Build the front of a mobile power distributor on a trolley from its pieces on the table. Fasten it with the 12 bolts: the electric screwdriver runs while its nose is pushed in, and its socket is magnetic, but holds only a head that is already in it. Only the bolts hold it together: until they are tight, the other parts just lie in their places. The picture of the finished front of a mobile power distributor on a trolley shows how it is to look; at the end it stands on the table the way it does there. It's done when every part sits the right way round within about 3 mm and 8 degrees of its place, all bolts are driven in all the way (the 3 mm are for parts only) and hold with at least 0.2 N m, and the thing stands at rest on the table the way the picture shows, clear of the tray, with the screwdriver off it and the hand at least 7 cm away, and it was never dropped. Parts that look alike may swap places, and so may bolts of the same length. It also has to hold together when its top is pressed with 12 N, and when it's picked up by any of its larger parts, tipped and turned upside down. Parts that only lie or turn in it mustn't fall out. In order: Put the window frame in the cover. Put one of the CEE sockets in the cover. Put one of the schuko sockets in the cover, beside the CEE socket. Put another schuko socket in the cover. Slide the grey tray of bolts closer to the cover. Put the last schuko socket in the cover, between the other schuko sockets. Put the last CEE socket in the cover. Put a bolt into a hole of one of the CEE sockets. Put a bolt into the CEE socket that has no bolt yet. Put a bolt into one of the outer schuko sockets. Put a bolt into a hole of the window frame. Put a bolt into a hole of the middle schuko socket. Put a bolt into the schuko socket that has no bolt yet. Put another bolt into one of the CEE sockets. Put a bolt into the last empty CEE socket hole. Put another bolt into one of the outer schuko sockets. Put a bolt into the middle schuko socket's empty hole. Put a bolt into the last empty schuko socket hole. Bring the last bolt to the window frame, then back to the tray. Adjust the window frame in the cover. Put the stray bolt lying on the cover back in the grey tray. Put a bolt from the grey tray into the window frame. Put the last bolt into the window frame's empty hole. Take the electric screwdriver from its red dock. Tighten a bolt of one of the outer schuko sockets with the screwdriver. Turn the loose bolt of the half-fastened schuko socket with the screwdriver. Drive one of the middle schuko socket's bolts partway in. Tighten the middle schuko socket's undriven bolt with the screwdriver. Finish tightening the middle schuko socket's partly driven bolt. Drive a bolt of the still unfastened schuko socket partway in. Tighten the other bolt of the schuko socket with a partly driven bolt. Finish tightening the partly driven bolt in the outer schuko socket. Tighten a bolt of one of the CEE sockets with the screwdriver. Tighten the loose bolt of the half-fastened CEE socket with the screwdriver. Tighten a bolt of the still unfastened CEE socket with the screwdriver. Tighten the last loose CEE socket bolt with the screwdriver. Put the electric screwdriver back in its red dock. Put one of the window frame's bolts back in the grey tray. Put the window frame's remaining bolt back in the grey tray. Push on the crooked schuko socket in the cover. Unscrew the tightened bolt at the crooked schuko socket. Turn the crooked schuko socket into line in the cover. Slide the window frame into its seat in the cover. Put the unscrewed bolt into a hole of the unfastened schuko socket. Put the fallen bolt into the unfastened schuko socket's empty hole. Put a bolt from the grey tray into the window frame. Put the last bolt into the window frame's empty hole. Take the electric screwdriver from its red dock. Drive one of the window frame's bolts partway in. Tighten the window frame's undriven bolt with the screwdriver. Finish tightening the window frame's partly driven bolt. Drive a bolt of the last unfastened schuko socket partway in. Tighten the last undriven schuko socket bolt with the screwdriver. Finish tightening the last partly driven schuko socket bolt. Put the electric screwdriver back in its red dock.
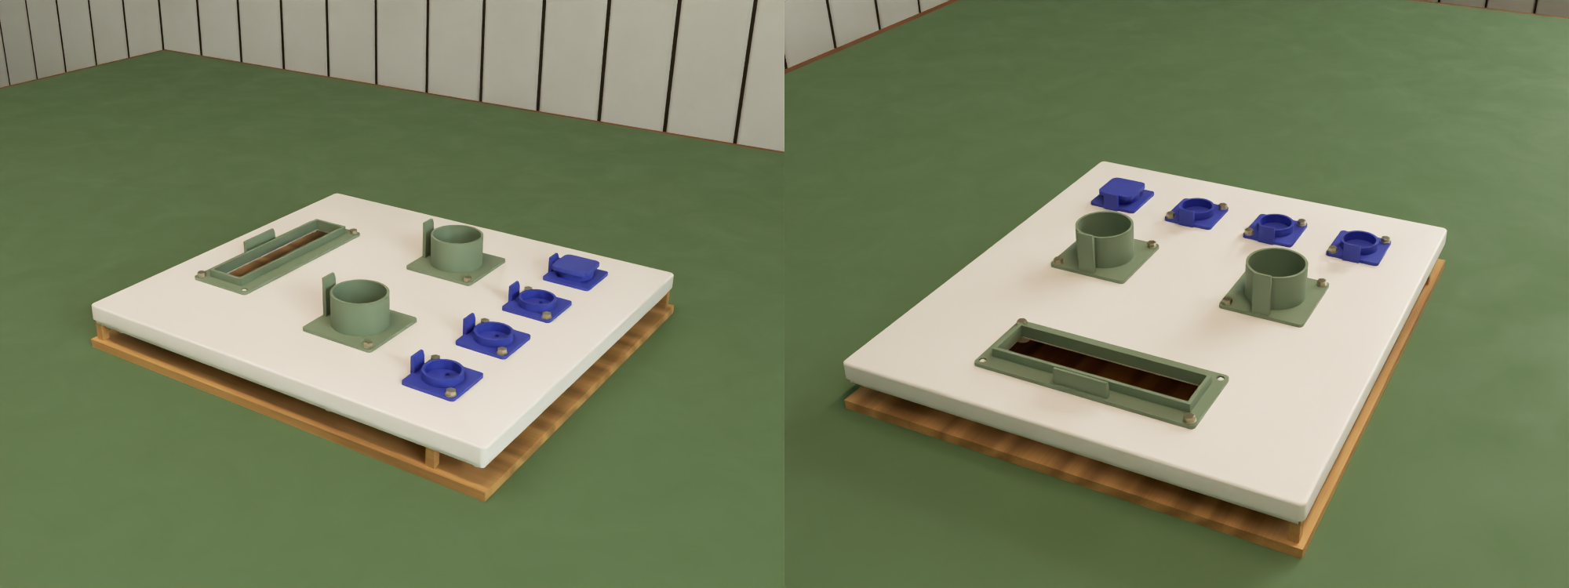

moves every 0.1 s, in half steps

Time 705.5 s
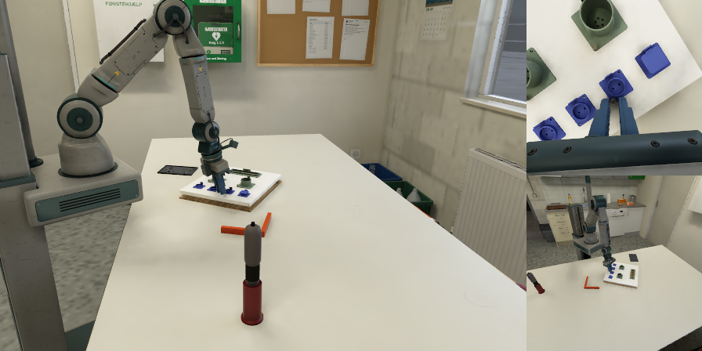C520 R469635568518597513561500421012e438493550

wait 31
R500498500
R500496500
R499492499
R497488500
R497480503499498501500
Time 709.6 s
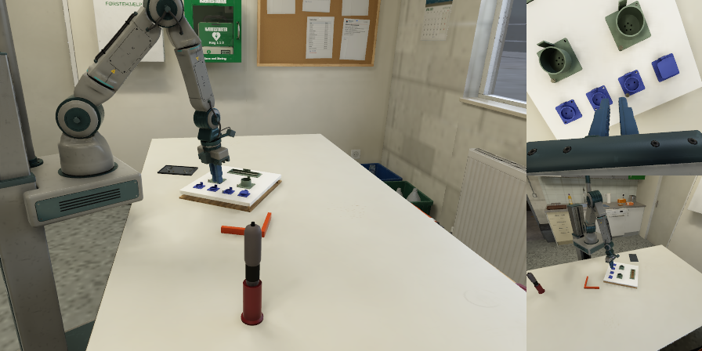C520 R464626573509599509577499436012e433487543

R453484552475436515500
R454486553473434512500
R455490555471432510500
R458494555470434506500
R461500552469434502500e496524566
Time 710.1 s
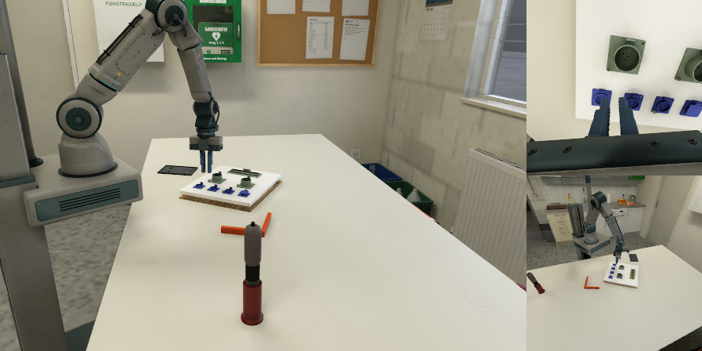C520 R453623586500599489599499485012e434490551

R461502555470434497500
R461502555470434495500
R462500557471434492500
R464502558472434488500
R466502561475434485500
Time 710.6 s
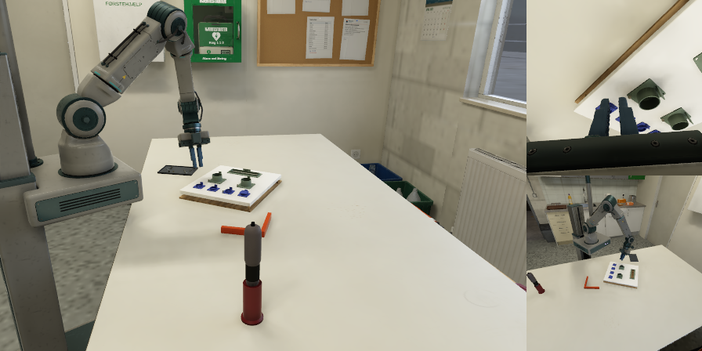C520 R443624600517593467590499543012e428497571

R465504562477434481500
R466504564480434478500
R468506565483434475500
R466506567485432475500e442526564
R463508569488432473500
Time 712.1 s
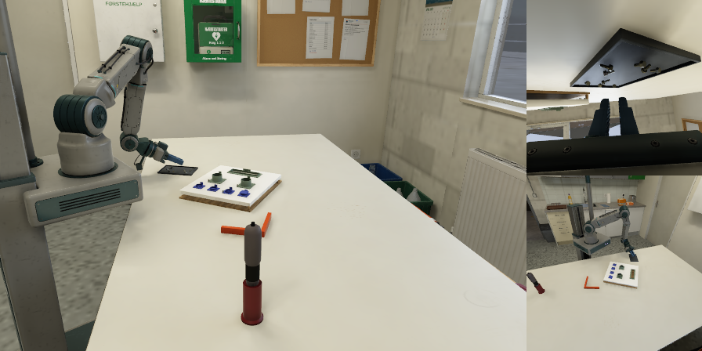C520 R418635646579548538457499590012e391521611

R500502500
hold
hold
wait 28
R504502502
R510504505
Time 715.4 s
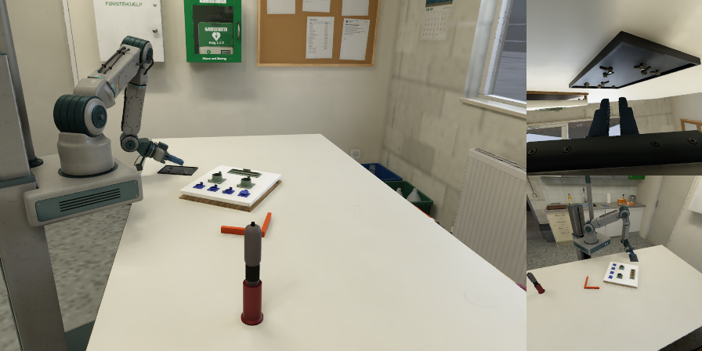C520 R418635646579548538457500590012e391521611

R519510509
R529516514
R535520517501502499500
R535520517
R528516512
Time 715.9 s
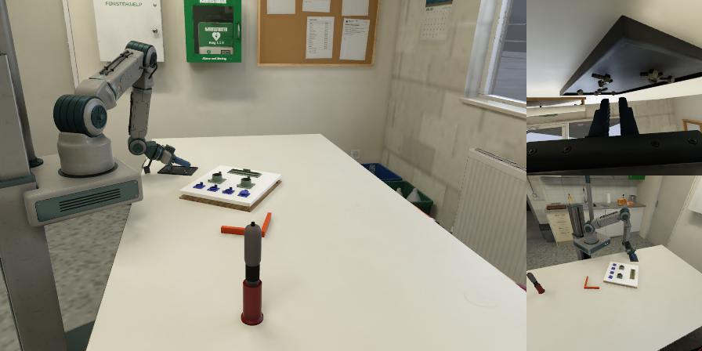C520 R425640650580547537458500591012e394526612

R519510509
R514508506
R511506503
R507504502
hold
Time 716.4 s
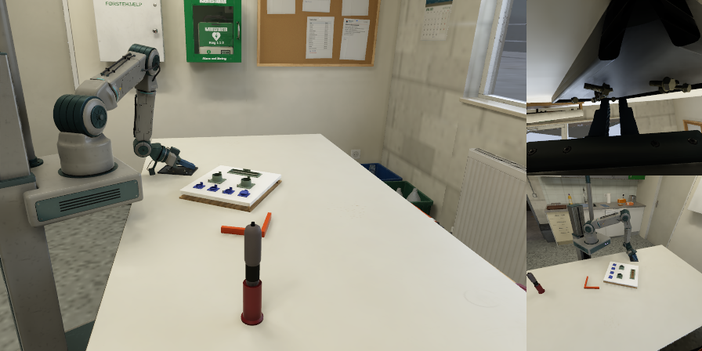C520 R429642651580547538458499591012e396528612

hold
R500500500
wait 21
R500500500500500500488
hold
hold
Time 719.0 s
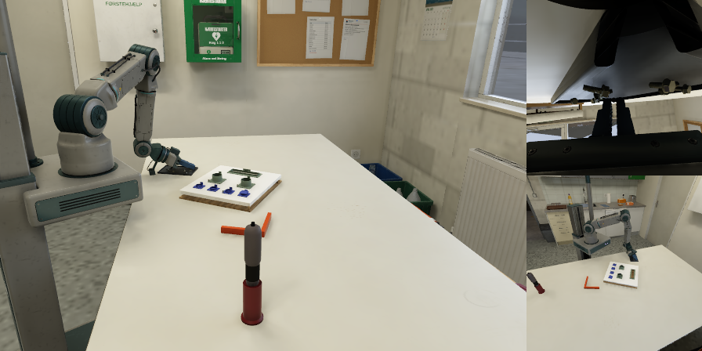C520 R429642651580547538458499591006e396528612

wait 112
R500498500
R500492500
R503484497500502503500
R509476492498506504500
R522468485497512508500
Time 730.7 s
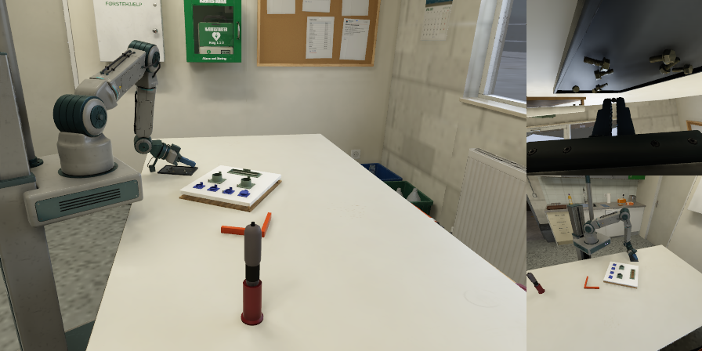C520 R430639651580548536459499591006e397524611

R538462473495524518500
R558462460492536527500e556436448
R573466449492548535500
R580470445494554541500
R583472442498556545500
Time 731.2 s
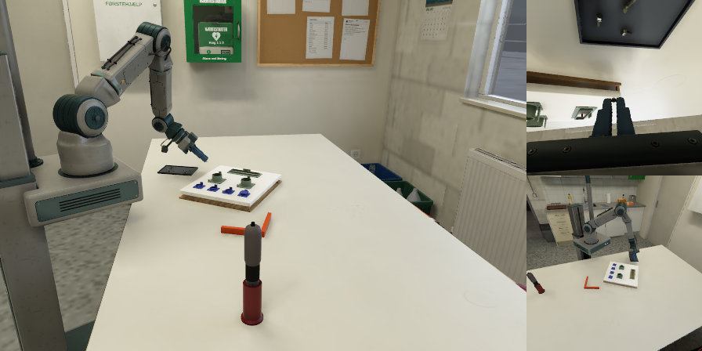C520 R446629639570572503498498600006e410510598

R584476441502558547500
R586480440507560546500e594482419
R582484441511560544500
R583484440518560543500
R583486442522560542500
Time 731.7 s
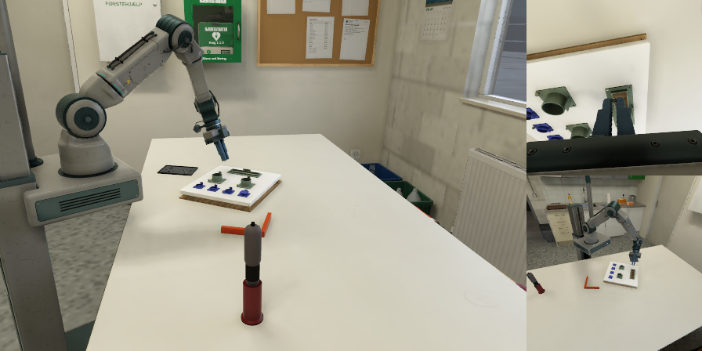C520 R466624626536592484545498589006e433505576

R583488445525560539500
R581496449530560535500
R585500454534562531500
R585508460536558527500
R579518465534552523500e560548406
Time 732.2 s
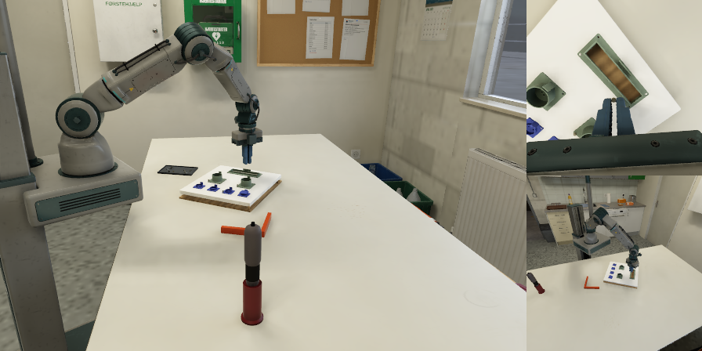C520 R490624612499600505587498548006e452511551

R565528470529542517500
R545536478521530511500
R525536488513518505500
R510530496
R503520497
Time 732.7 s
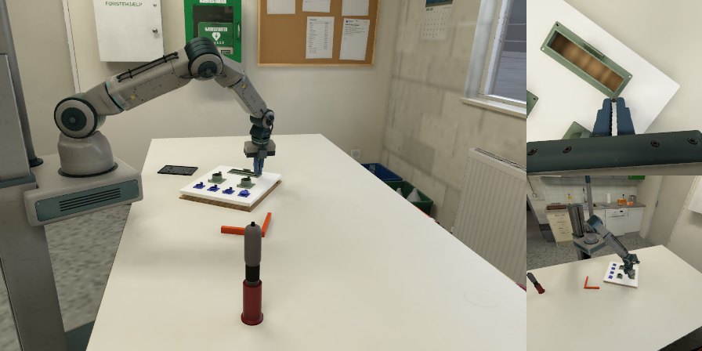C520 R499632608495598519595499530006e460521539

R500508500500500500500
hold
hold
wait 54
R500504500
R501508499497500500500
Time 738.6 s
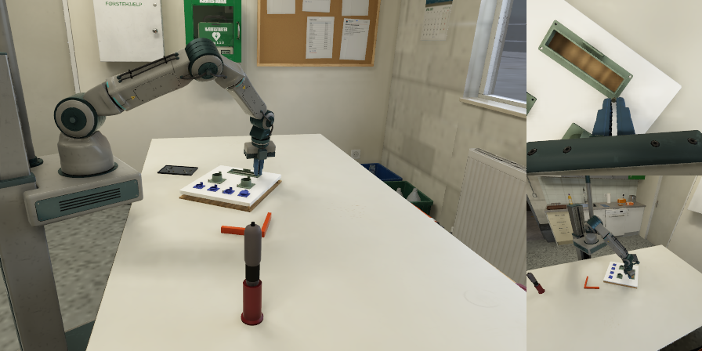C520 R499632608494598519595500530006e461522540

R501508499
R500506500
R500504500
R500504500
R500504500
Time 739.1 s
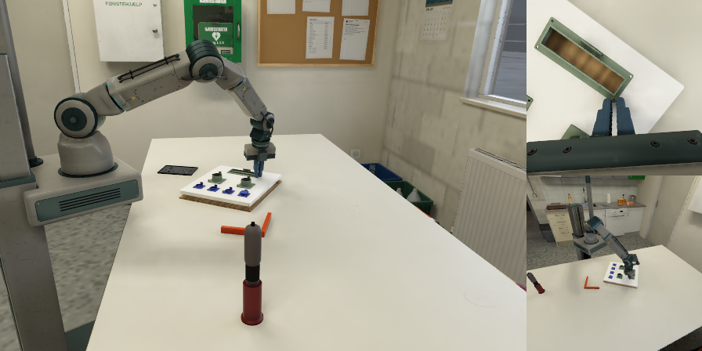C520 R499634608494598518595500530006e461523541

hold
hold
R500498497
hold
hold
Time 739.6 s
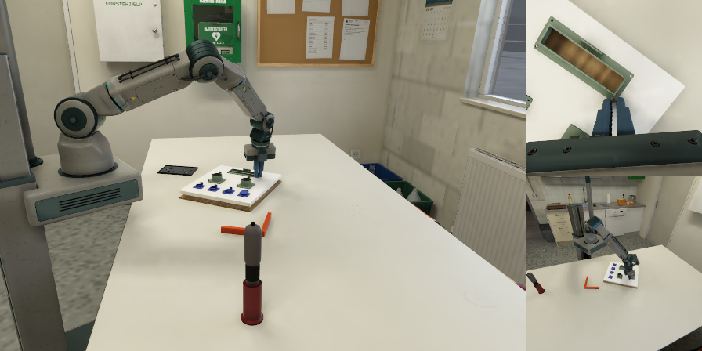C520 R499634608495598518595500530006e461523541

R500502500
R500504500
hold
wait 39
R500502500
R500504500
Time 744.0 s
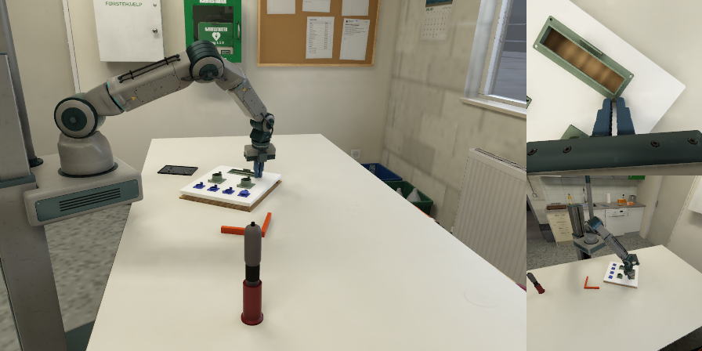C520 R499635608494598518595500530006e461523541

R500506500
R500504503
hold
R500504503
hold
hold
R501504501
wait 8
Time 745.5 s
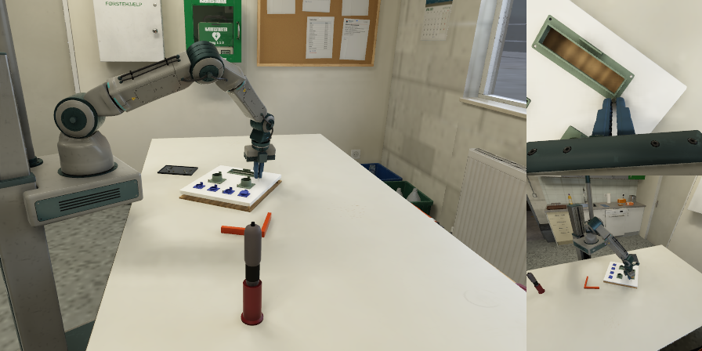C520 R499635608494598518595500530006e461524541

hold
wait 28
R501504501499500499515
R501504501499500499506
hold
hold
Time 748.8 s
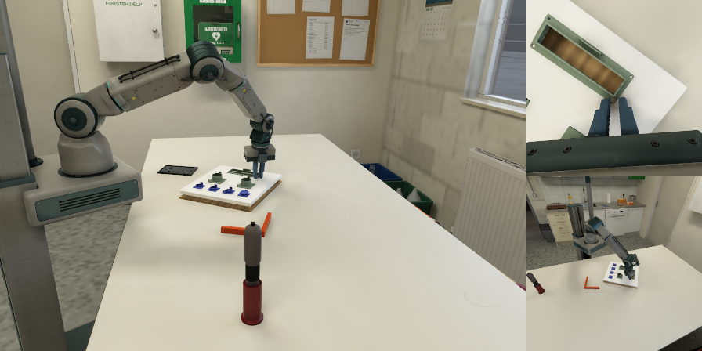C520 R499636608495598517595500530012e461524542

hold
hold
hold
hold
hold
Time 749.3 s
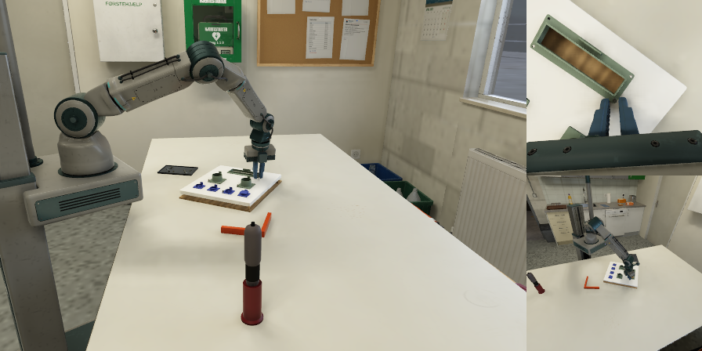C520 R499636608495598517595500530012e461524542

hold
hold
hold
hold
hold
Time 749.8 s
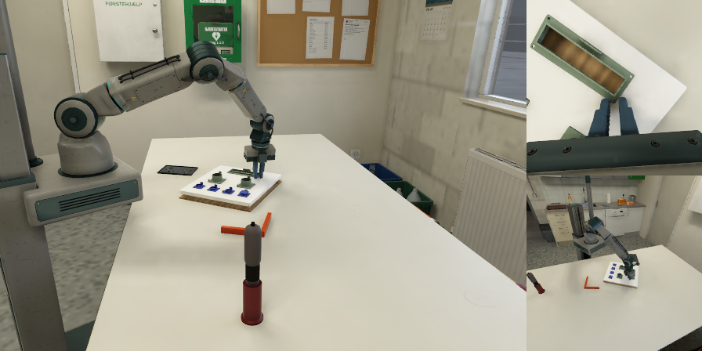C520 R499636608495598517595500530012e461524542

hold
hold
hold
hold
hold
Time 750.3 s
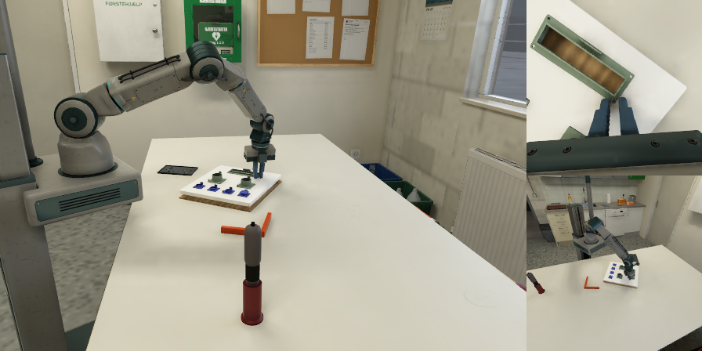C520 R499636608495598517595500530012e461524542

hold
hold
hold
hold
hold
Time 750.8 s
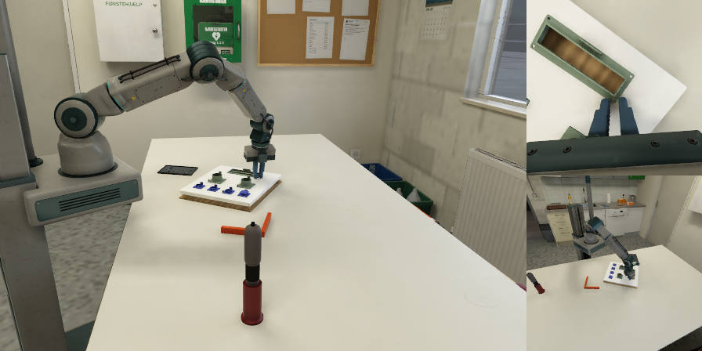C520 R499636608495598517595500530012e461524542

hold
hold
hold
hold
hold
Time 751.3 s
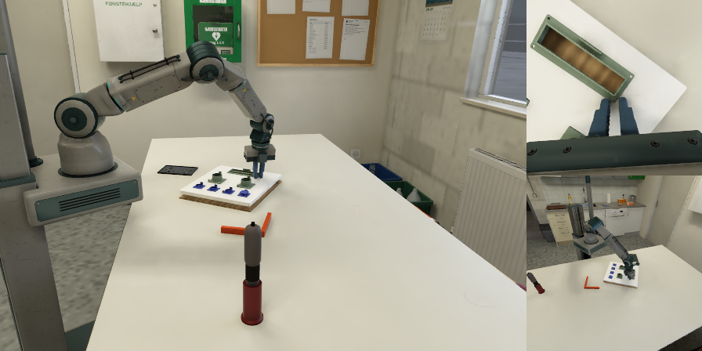C520 R499636608495598517595500530012e461524542

hold
hold
hold
hold
hold
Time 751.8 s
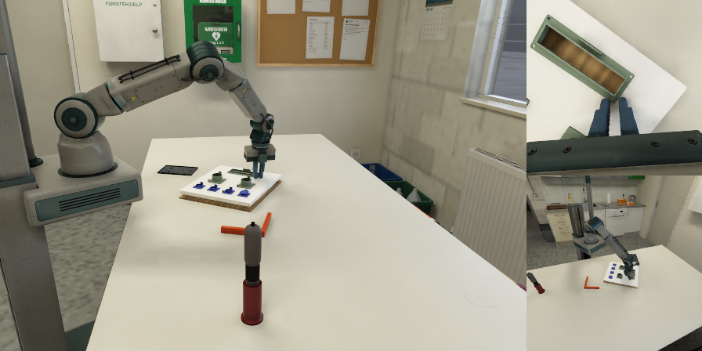C520 R499636608495598517595500530012e461524542

hold
hold
hold
hold
hold
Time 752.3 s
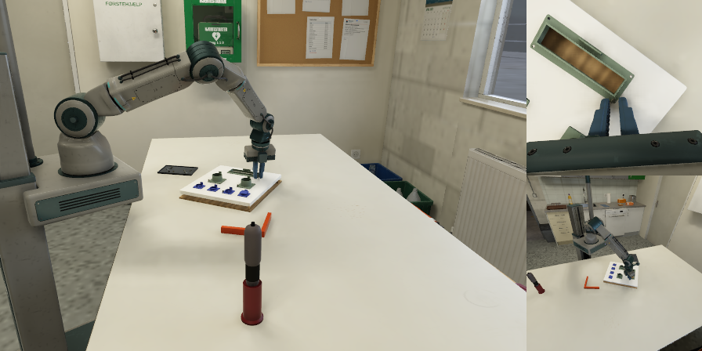C520 R499636608495598517595500530012e461524542

hold
hold
hold
hold
hold
hold
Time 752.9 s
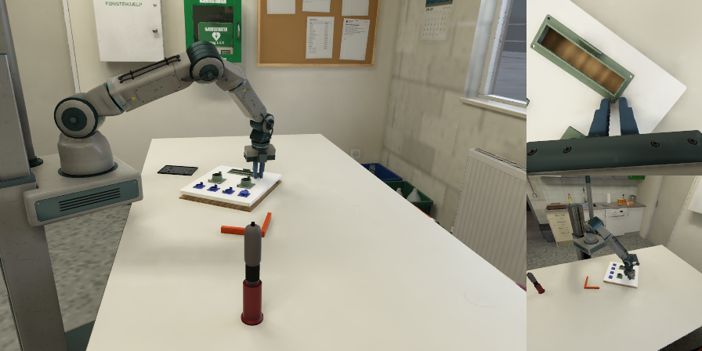C520 R499636608495598517595500530012e461524542

hold
hold
hold
hold
hold
hold
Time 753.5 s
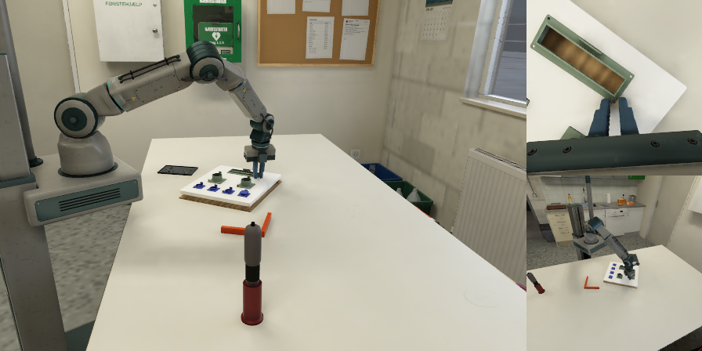C520 R499636608495598517595500530012e461524542

hold
hold
hold
hold
hold
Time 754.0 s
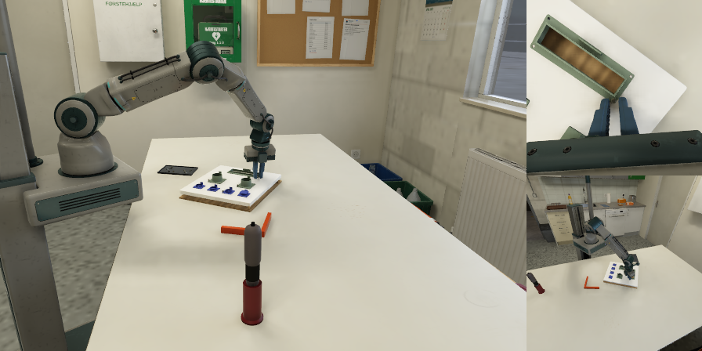C520 R499636608495598517595500530012e461524542

hold
hold
hold
hold
hold
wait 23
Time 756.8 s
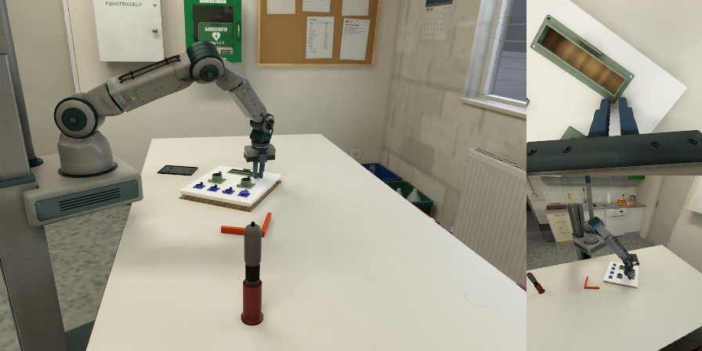C520 R499636608495598517595500530012e461524542

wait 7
R500500500
hold
R500496500
R500492500
R499486501
R494480503500498500500
R486476505496496498500
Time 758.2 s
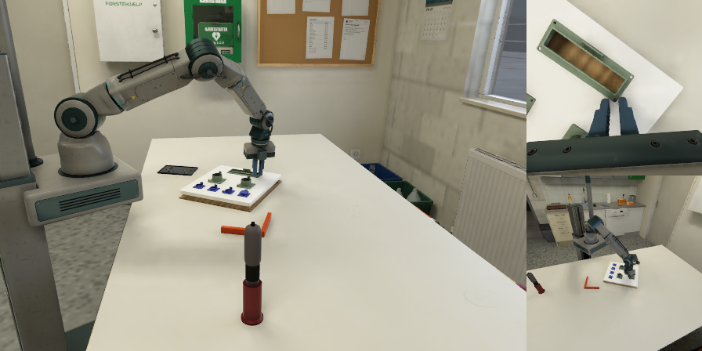C520 R498632608495598517595500531012e460522541

R470476512490492495500
R450480522483486494503
R429490530478480491500
R418498535474478489495
R409504537471476486500
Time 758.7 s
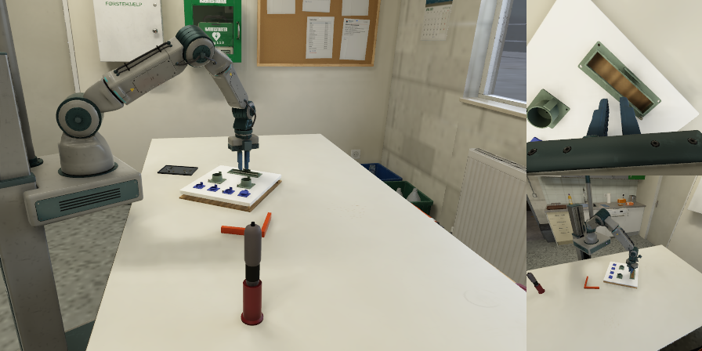C520 R482629615501600499589499545010e452513555

R407506537471474483500
R407508537472474482500
R407506537472474482500e434492588
R408506539474474481500
R409504540475474479500
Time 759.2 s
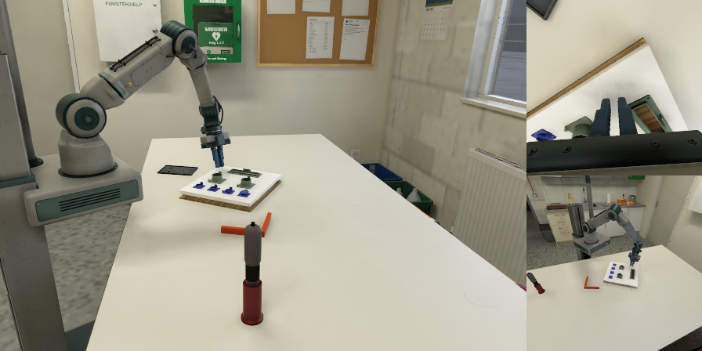C520 R458631625521595478576499565010e435509578

R409502540475476476500
R409502540475476476500
R409504543478474476500
R408504544480474475500
R409502546480474472500
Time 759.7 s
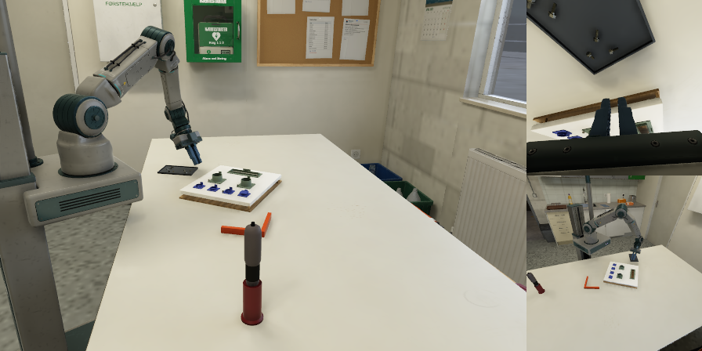C520 R434632636547582467559499581010e413513599

R409504546480474472500e413542562
R409504543483476472500
R409506543484476471500
R409502546486474470500
R410500545487474471500
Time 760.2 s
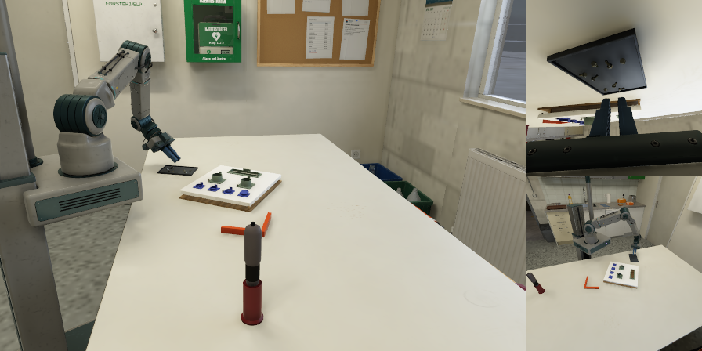C520 R411633648573562470539499592010e388525613

R415500543490474471500
R423504538491478473500
R438510533492482477500
R455512525495486483500
R475512515498490489500
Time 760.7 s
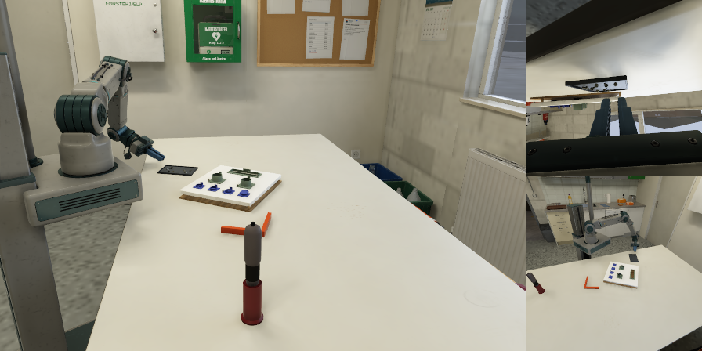C520 R394635656588544480523499597010e367538618

R488510508
hold
hold
hold
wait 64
R504502499
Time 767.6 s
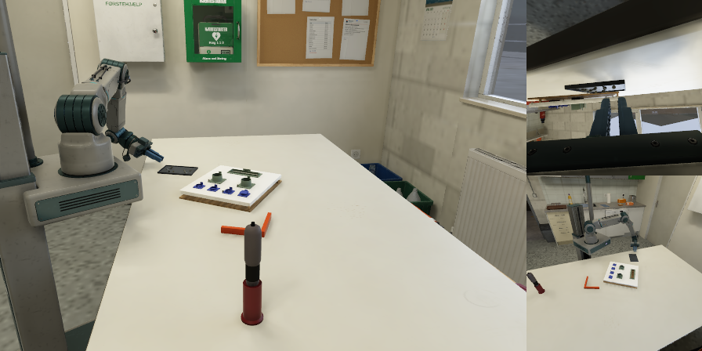C520 R393636657588543481522499598010e365541618

R514504498
R528510495
R538516494500498500500
R539518492
R536514492
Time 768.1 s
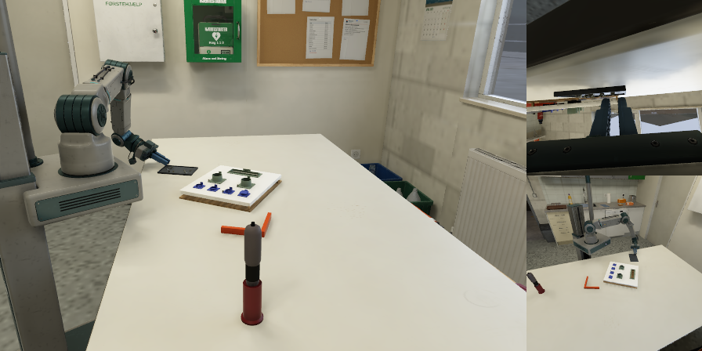C520 R401639656589543481521499598010e368542619

R529512493
R520510495
R513508496
R509504498
hold
